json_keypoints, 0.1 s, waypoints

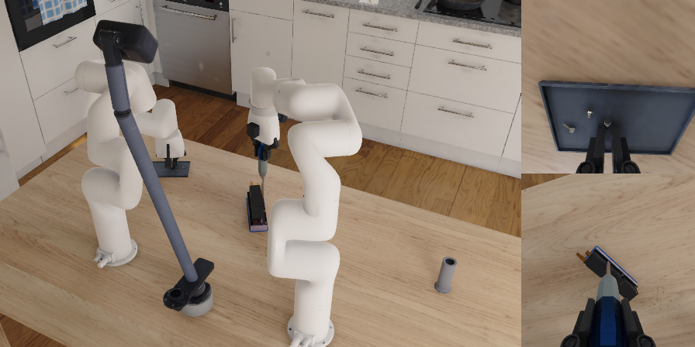R 465 22 236, 0 1 -100, -25 -97 -1, 29. L 514 429 30, 15 9 -98, -51 86 0, 8. Camera -847 -647 1240, 71 37 -60, 46 -89 0
{"right": {"points": [465.1, 21.6, 355.6, 470.9, 45.9, 235.7, 458.5, -1.2, 235.4]}, "left": {"points": [495.4, 418.2, 148.3, 506.6, 441.4, 30.3, 520.8, 417.3, 30.2]}}

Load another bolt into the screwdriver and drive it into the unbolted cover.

{"right": {"points": [465.2, 21.8, 356.5, 467.3, 32.2, 236.5, 462.2, 12.8, 236.4]}, "left": {"points": [494.8, 417.1, 146.3, 507.3, 438.0, 28.3, 518.9, 418.2, 28.2]}}
